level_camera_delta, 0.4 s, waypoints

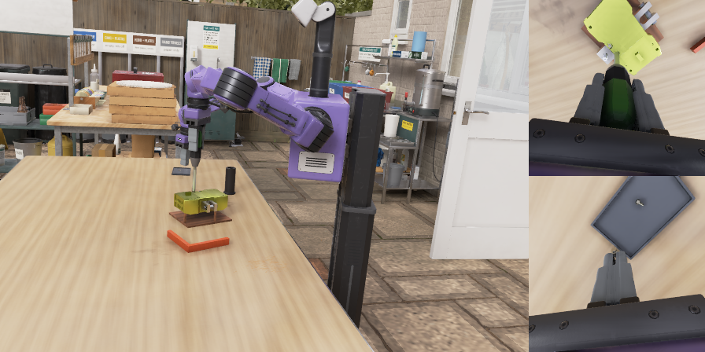R -302 500 2042, -8 100 4, 52 0 86, 2. L -195 326 1560, -1 100 -1, -32 -1 -95, 32. Base. Camera 1320, 2 25 97, 100 -7 0

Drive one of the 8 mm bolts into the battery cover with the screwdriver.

R508487462513566511501 L500504500500500500494 B500500500
